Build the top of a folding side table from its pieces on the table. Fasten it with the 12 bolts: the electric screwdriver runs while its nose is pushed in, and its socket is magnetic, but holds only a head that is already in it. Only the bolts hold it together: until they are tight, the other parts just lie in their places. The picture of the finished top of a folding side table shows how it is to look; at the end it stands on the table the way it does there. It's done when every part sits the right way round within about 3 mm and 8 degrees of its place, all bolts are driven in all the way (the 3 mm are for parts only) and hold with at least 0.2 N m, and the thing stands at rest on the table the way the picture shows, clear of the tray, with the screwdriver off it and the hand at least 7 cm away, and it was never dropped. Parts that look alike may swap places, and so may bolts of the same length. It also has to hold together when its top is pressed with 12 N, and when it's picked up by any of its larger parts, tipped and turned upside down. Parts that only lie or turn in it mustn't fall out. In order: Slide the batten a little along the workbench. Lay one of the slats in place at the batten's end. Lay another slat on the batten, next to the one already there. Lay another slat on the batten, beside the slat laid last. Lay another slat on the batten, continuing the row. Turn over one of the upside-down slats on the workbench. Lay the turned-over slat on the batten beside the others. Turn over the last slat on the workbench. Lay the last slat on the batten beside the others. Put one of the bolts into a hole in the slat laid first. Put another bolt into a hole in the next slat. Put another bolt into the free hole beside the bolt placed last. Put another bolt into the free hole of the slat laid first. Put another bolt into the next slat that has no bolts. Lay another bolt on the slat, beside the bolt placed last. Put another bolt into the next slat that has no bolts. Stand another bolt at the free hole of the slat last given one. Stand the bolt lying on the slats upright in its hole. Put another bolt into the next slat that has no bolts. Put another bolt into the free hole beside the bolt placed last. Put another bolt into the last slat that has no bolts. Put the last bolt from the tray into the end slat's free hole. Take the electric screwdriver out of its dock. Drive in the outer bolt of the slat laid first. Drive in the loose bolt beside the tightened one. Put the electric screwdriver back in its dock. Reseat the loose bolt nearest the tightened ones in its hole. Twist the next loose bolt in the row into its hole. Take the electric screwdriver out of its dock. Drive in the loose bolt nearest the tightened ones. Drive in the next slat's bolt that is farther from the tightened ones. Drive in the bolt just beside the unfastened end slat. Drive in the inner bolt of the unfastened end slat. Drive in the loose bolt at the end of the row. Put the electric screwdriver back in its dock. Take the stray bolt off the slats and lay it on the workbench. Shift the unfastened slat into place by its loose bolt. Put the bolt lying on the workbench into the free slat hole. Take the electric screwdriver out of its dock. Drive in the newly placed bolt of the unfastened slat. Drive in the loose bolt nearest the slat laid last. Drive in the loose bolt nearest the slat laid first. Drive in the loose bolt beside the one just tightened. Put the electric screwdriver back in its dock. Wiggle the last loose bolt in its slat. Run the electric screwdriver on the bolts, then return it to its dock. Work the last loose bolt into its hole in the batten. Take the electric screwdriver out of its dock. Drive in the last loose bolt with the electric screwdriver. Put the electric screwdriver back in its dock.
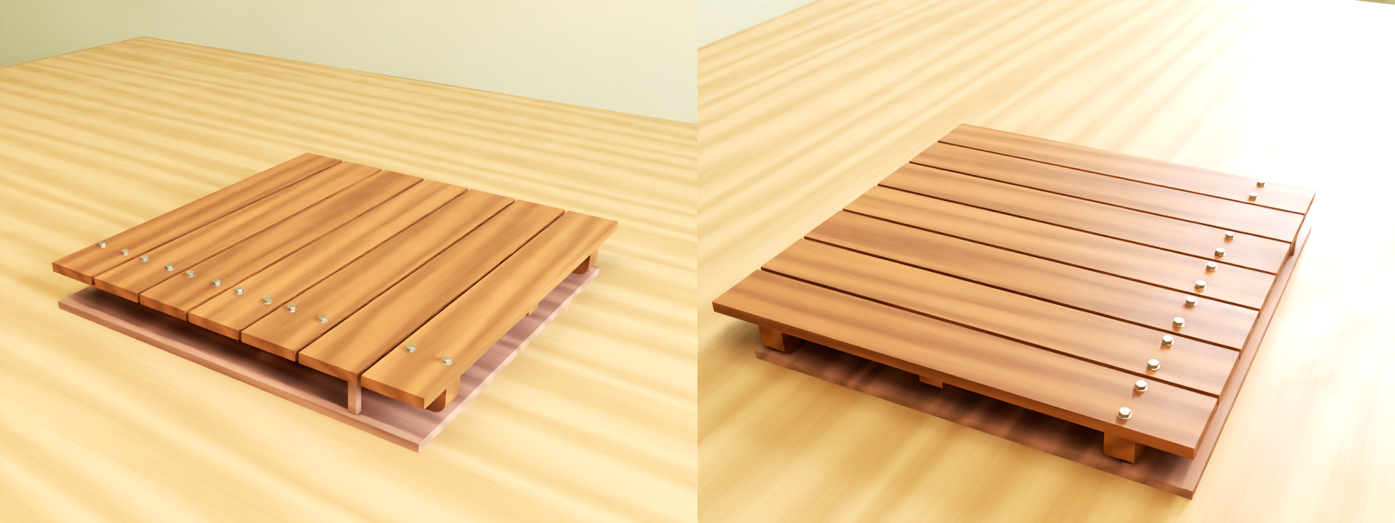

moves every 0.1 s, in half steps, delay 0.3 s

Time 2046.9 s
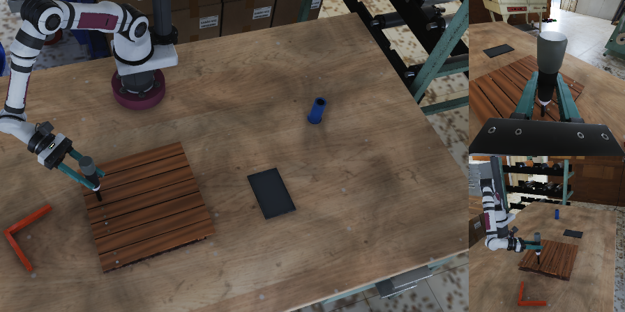C558 R440758386582531452450500413029

R500504500
R500506500500496500500
R500508500
R500510500
R502510500
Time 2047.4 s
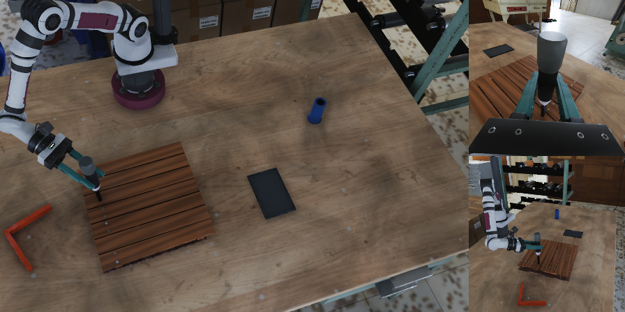C558 R440758386583531453450500413029

hold
R502506500
R502502500
R502500500
R502498500
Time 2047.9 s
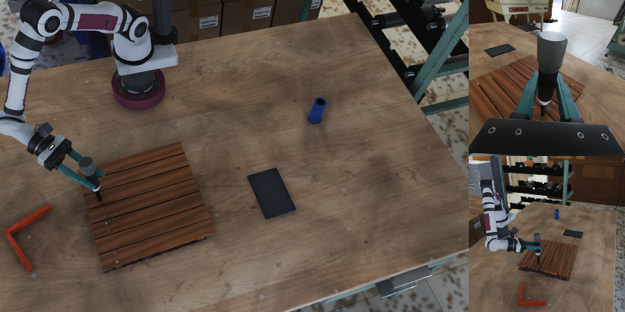C558 R440758386583530454451500413029

R500500500500504500500
R500502498500514500500
R497502496500520500500
R497502496500520500500
R500502498500506500500
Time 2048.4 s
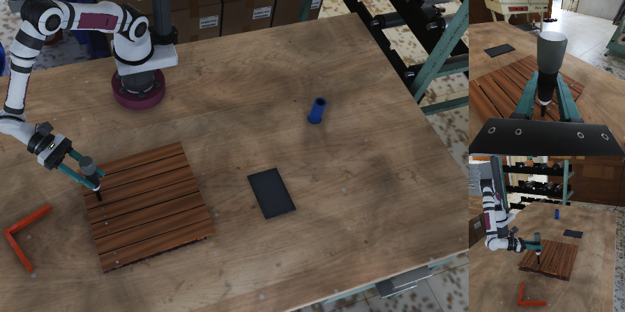C558 R440758386582530451449500414029

R502502502500482502500
R503504504500474502500
R501508504500484500500
R500510502
R502510500
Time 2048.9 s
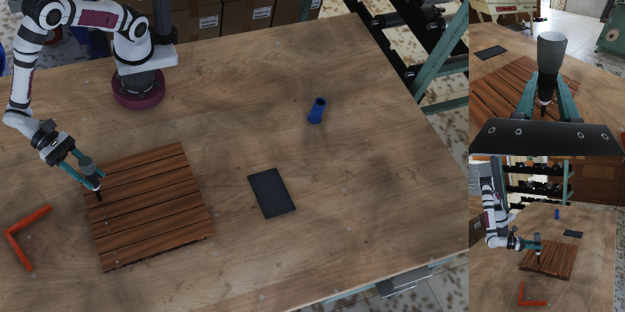C558 R440757386581531450448500415029

hold
R502508500
R500506500
R502502500
R502500500
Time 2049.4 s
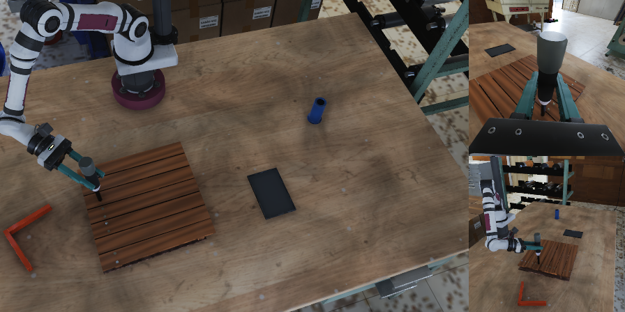C558 R440758386583531453451500413029

R502500500
R500500500500504500500
R500500498500514500500
R499502496500520500500
R499502496500518500500
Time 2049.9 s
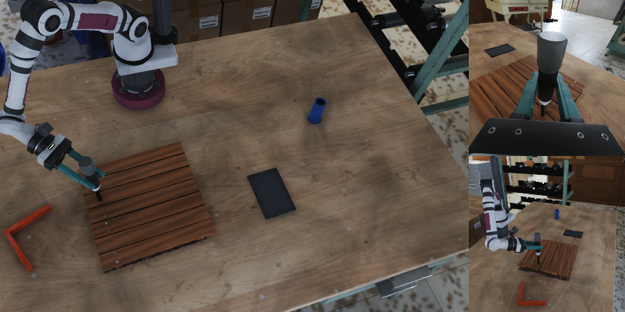C558 R440758386583531453451500413029

R500502498500504500500
R502502502500484500500
R503504504500476500500
R503508504498484500500
R502510502
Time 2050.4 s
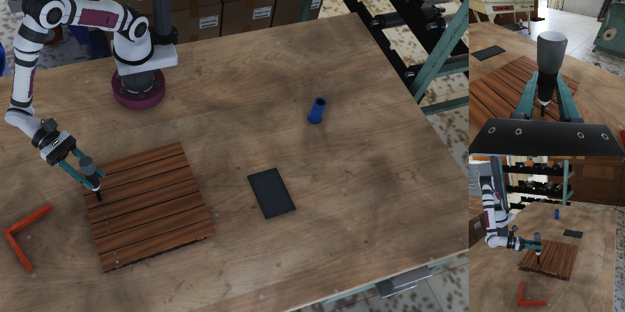C558 R440757385578531446443500418029

R500508500
R500508500
R502508500500500502500
R502506500
R502502500
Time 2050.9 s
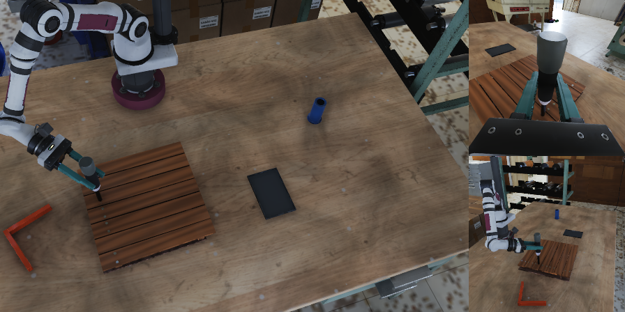C558 R440758386583530454451500413029

R500500500
R500500500
R500500500500506500500
R500502498500514500500
R497502496500518500500
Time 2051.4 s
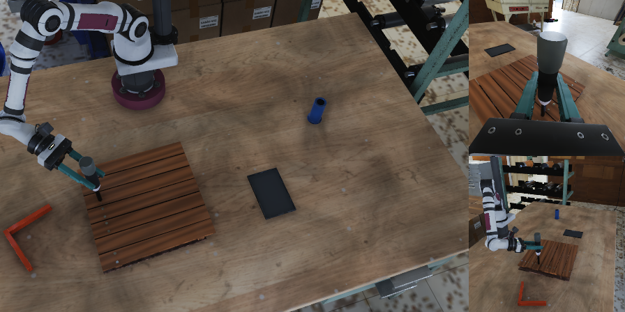C558 R440758386583531454451500413029

R497502496500520500500
R500502498500508502500
R502502502500484502500
R503504504500476500500
R502508502500484500500
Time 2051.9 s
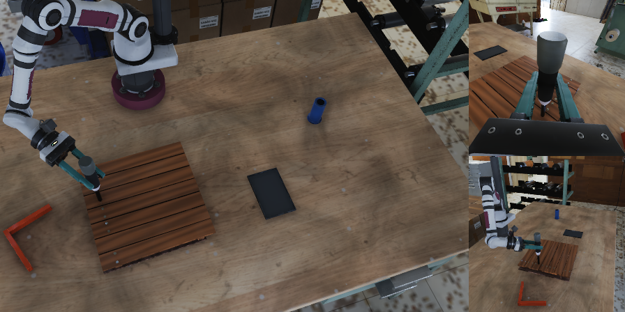C558 R440758385576530443440500420029

R500510502
R500510500500498500500
hold
hold
hold
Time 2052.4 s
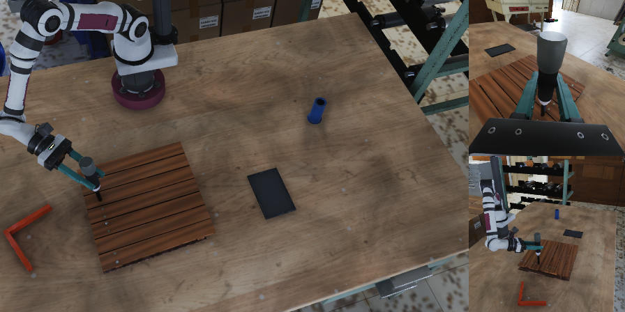C558 R440758386584530454452500412029

R502504500
R502500500
R502498500
R500500500500504502500
R500502498500514502500
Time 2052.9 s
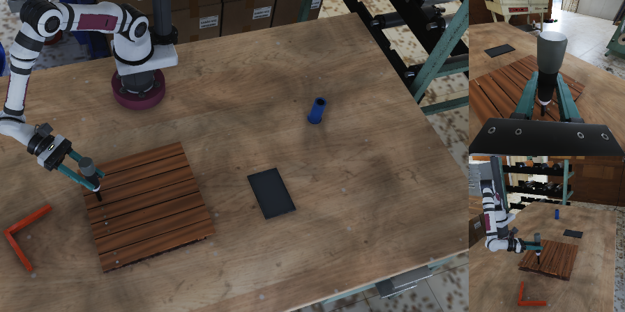C558 R440758386583530454451500413029

R498502498500520500500
R498502498500520500500
R500502498500506500500
R502502502500482502500
R503504504500474502500
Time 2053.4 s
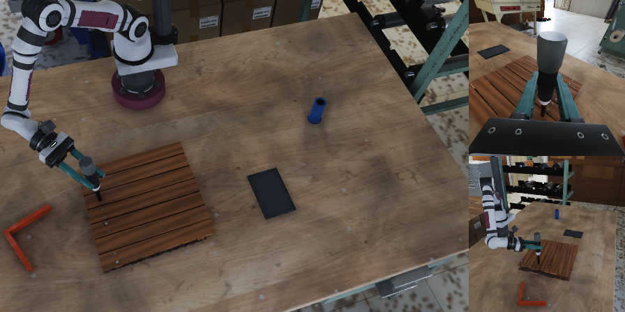C558 R440758385578530445442500419029

R501508504500484500500
R500510502
R500510500
hold
R500508500500502502500
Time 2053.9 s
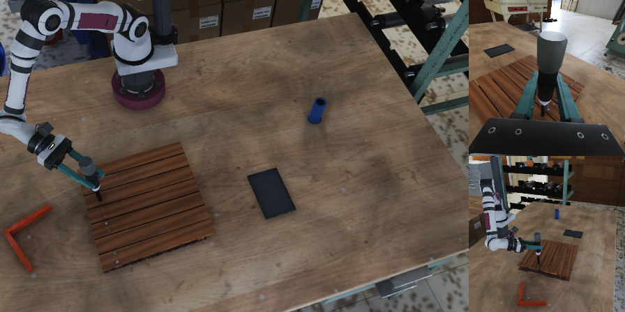C558 R440758386583530454451500413029

R502506502
R502504500
R500500500
R500498500
R500500500500504502500
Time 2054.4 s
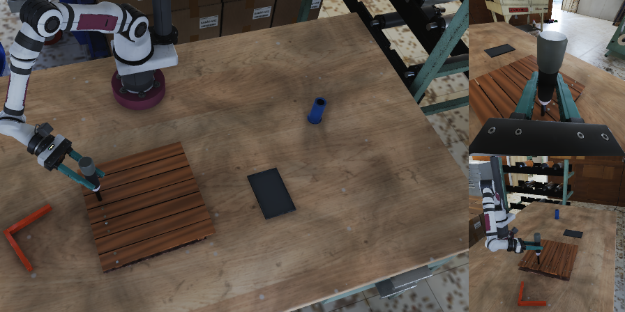C558 R440758386583530453451500413029

R500502498500514502500
R497502496500520500500
R497502496500520500500
R500502498500506500500
R502502502500482502500
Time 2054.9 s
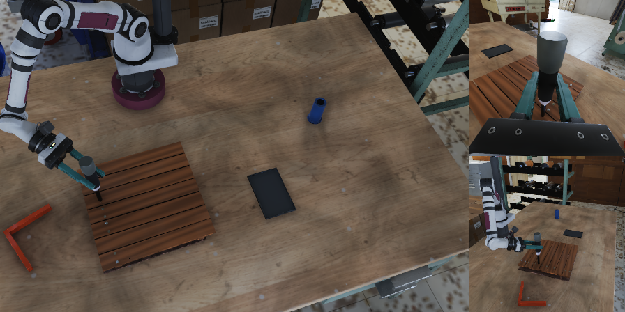C558 R440758386580531448445500416029

R503502504500476502500
R500504502500488500500
hold
hold
hold
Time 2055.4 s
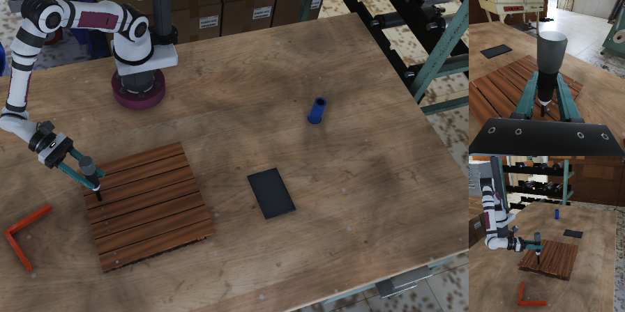C558 R440758386582531452449500414029

hold
hold
hold
hold
hold
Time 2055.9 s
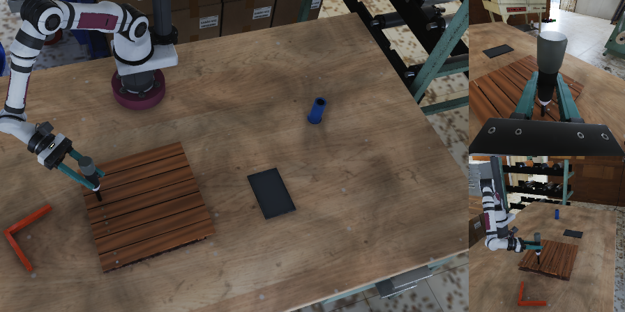C558 R440758386582530452450500414029

hold
hold
hold
hold
hold
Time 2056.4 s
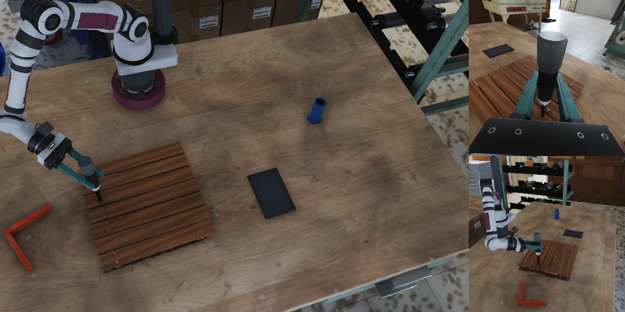C558 R440758386582530452450500414029

hold
hold
hold
hold
hold
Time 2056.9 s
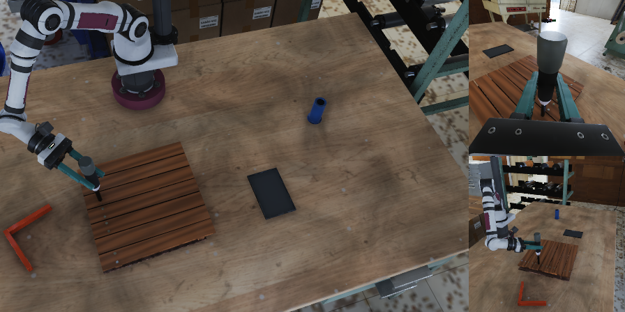C558 R440758386582530452449500414029

hold
hold
hold
hold
hold
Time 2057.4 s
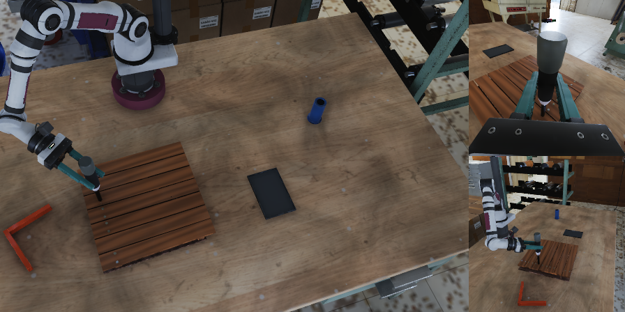C558 R440758386582530452450500414029

hold
hold
hold
hold
hold
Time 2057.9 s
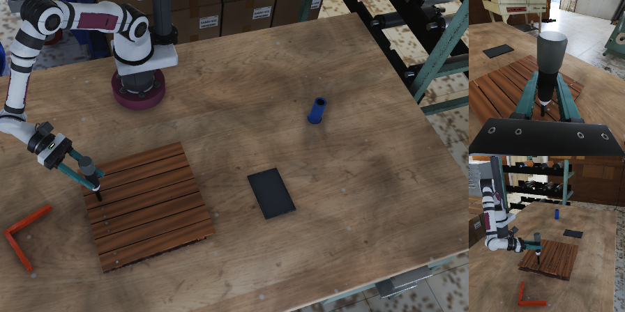C558 R440758386582530452449500414029

hold
hold
hold
hold
hold
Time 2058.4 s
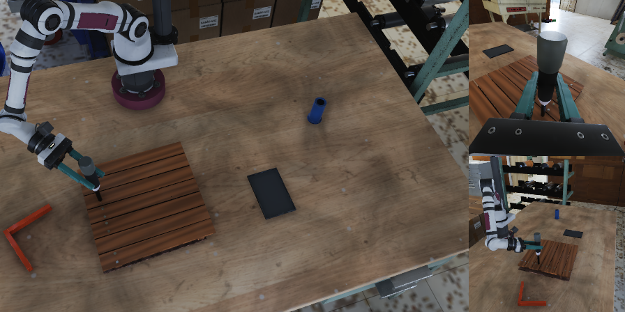C558 R440758386582530452450500414029

hold
hold
hold
hold
hold
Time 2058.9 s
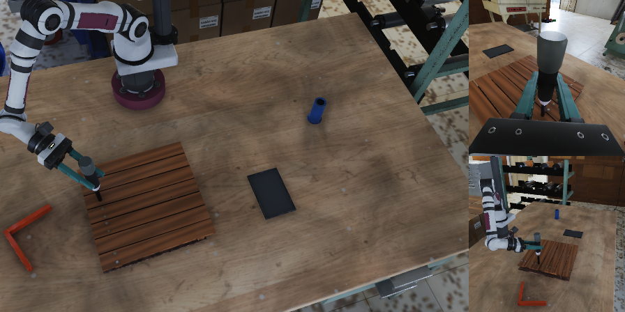C558 R440758386582530452450500414029

hold
hold
hold
hold
hold
hold
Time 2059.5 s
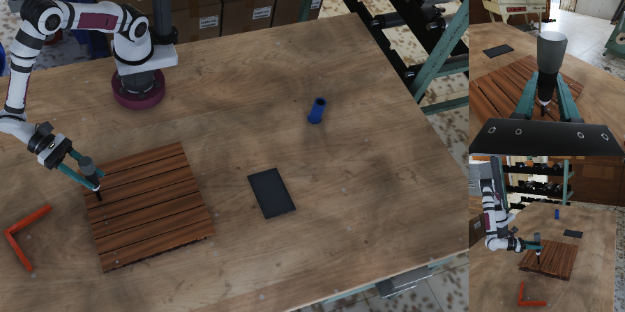C558 R440758386582530452450500414029

hold
hold
hold
hold
hold
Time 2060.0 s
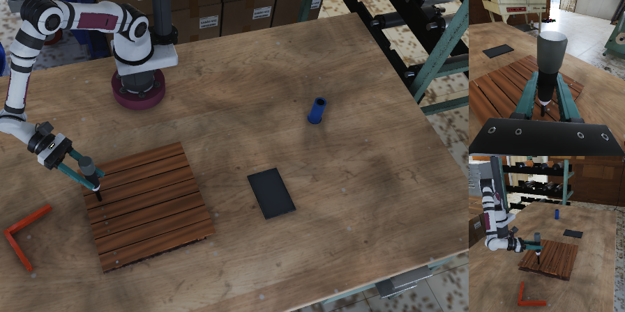C558 R440758386582530452450500414029

hold
hold
hold
hold
hold
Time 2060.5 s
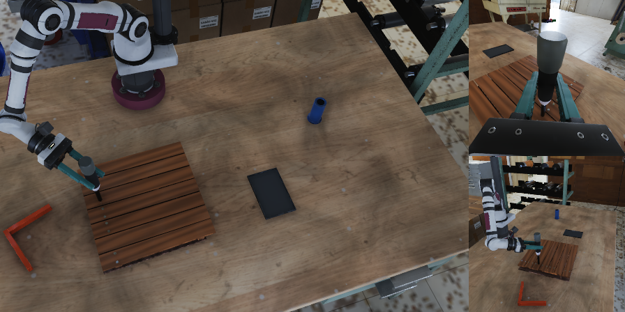C558 R440758386582530452450500414029

R500502500500504502500
R500500498501510504500
hold
hold
R498500500
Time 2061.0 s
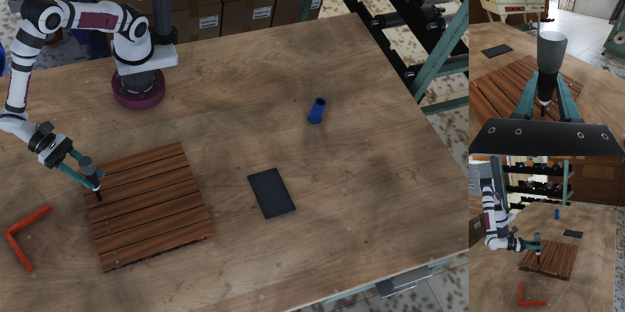C558 R440757386580531449446500416029

R498498500
hold
R500496500
R498494500
R498492500
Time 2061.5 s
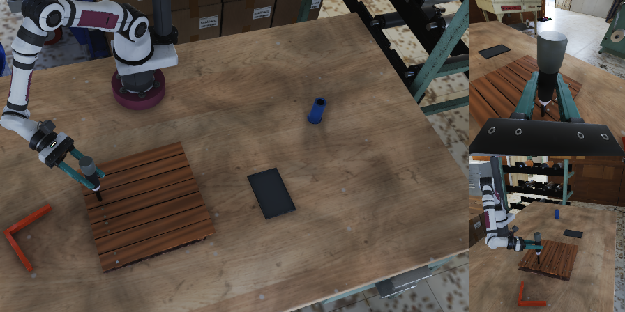C558 R440757385580531449446500416029

hold
hold
hold
hold
hold
